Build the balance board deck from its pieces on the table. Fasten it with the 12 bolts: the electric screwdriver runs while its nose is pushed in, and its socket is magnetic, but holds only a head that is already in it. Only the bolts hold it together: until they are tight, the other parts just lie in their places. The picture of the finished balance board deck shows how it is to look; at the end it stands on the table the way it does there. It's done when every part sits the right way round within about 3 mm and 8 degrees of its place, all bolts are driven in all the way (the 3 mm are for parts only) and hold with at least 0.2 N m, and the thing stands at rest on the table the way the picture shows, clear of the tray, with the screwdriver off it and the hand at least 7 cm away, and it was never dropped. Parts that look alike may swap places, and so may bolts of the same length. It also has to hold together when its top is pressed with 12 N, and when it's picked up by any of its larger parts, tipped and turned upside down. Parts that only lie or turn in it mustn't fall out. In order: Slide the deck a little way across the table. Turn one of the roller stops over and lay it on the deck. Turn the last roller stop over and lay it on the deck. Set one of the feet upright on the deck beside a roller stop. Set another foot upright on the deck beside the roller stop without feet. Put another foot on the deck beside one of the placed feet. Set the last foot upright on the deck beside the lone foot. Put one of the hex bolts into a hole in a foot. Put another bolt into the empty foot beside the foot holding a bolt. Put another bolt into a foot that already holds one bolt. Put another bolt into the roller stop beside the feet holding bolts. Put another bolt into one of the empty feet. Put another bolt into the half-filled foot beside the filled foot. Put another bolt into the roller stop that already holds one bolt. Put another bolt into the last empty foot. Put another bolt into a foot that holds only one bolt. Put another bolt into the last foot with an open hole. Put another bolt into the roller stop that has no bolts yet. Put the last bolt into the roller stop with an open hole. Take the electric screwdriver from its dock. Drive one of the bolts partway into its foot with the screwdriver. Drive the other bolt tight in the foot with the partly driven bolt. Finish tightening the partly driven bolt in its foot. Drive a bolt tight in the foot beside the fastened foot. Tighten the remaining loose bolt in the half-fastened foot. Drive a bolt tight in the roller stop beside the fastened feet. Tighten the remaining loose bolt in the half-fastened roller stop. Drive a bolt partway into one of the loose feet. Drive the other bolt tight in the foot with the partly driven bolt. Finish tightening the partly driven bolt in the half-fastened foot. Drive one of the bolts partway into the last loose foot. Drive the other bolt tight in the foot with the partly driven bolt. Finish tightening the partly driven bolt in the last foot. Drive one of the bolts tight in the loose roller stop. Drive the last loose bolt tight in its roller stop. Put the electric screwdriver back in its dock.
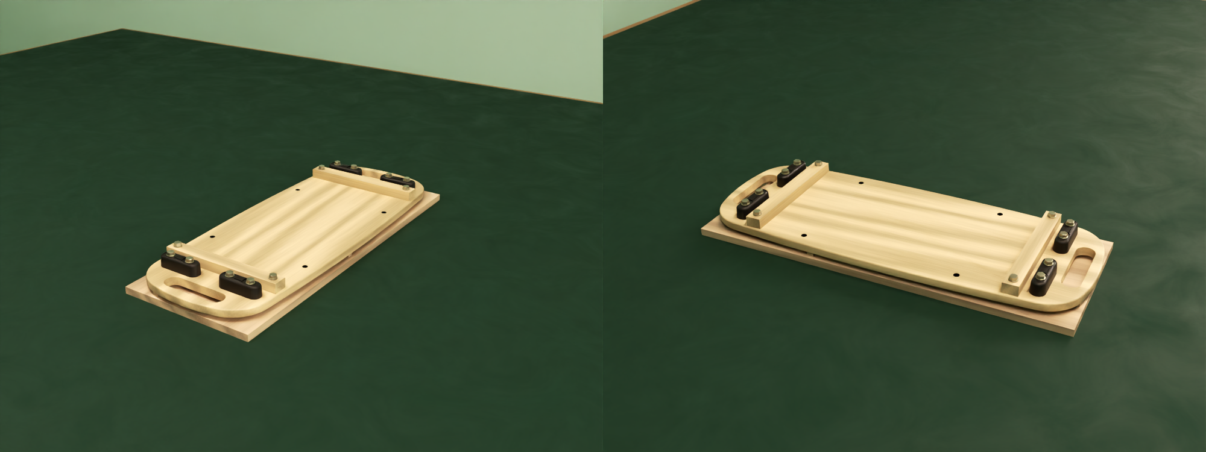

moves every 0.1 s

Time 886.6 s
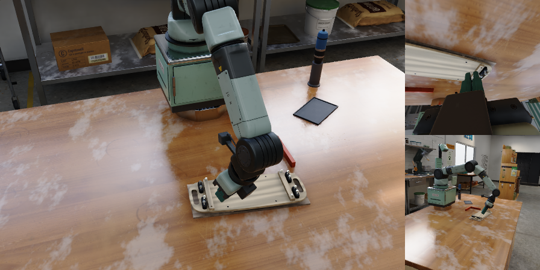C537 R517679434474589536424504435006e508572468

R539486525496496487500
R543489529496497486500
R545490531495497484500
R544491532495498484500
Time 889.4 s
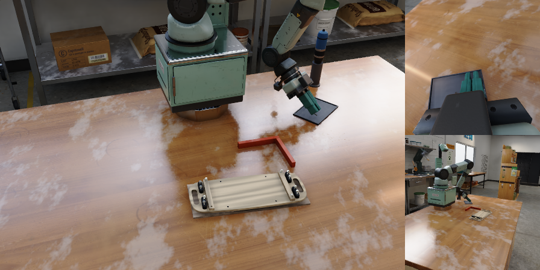C537 R599686536557566451434501425006e582573540

R501507502
R500504500
R500503500
hold
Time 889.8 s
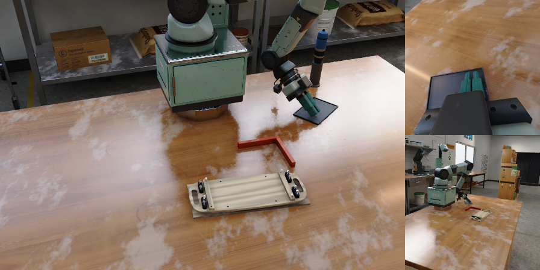C537 R599688537558565450435501424006e582575541

R500501500
hold
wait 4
R500501500
hold
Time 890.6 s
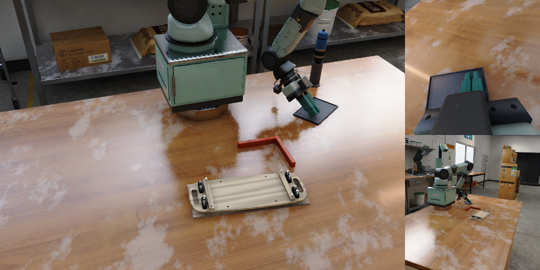C537 R599689537558565451435501424006e582575541

hold
hold
R500501500
hold
R500501500
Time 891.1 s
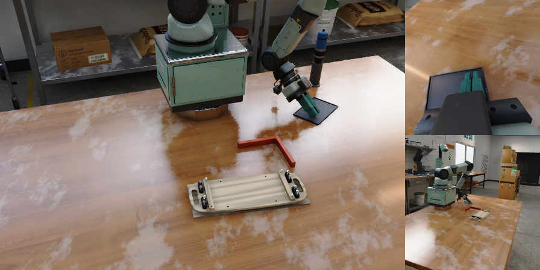C537 R599689537558565451435501424006e583576541

R500501500
hold
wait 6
R500501500
hold
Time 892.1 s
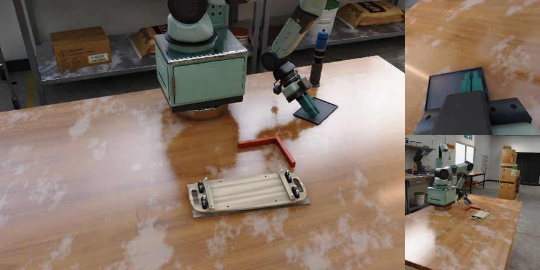C537 R599689537558565451435501424006e583576541

R500501500
R500501500
hold
R500501500
hold
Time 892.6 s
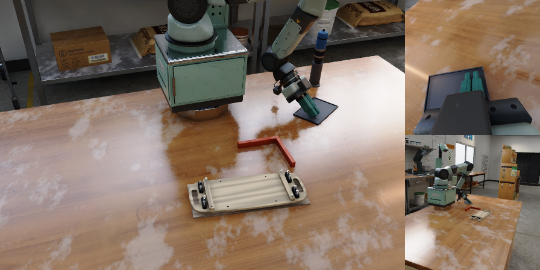C537 R599690537558565450435501424006e583577541

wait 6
Re501493525
R500501500500500501514
R500501501500500501506
hold
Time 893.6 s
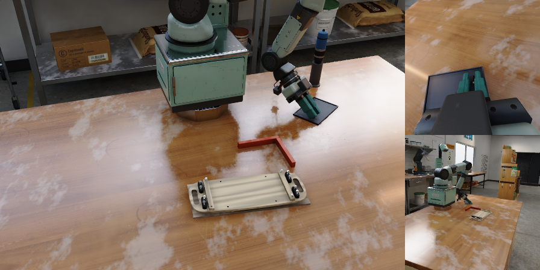C537 R599690537557565450435500424020e583575547

R500500500500500500494
hold
hold
hold
hold
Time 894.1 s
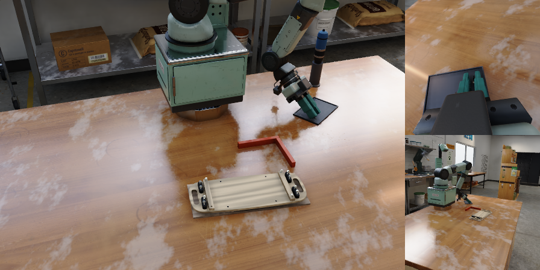C537 R599690537557565450435500424014e583575547

R500500500500500500503
hold
R500500500500500500495
hold
hold
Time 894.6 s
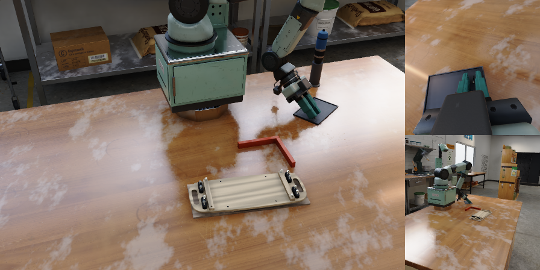C537 R599690537557565450435500424015e583575547

hold
hold
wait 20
R500497500
R500494500
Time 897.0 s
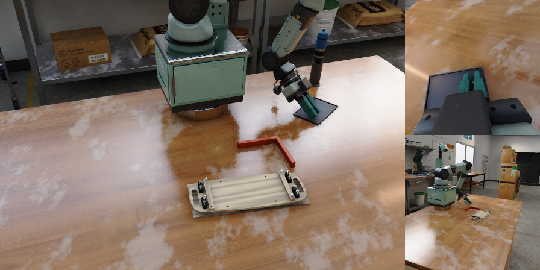C537 R599689537557565450435500424012e583574547

R501491501502499500500
R503489501504498501500
R504488502508497503500
R506488503511496504500
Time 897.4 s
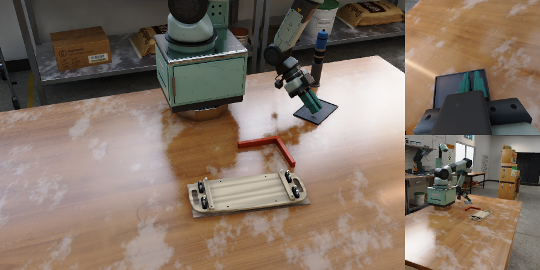C537 R600685538557570458437505423012e580568544

R508488505513494505500
R509488505514493507500
R510489505515492508500
R510490506514491510500
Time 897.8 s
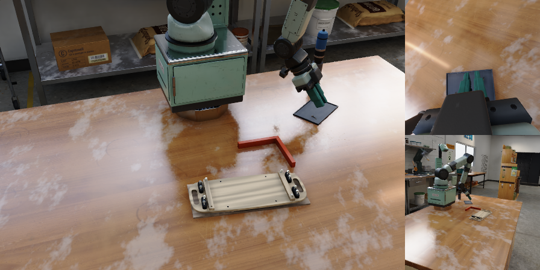C537 R603681540554580475443514419012e573555534

R510491506512490512500
R509491506510489513500
R508491506508490514500
R508491506505490516500
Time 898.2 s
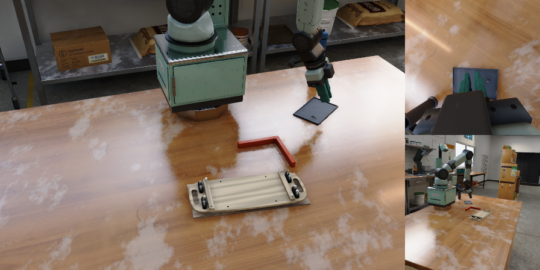C537 R607677542541591495452516414012e566545531

R509491506502491516500
R509492506500492516500
R509493506499493515500
R507495506497494514500
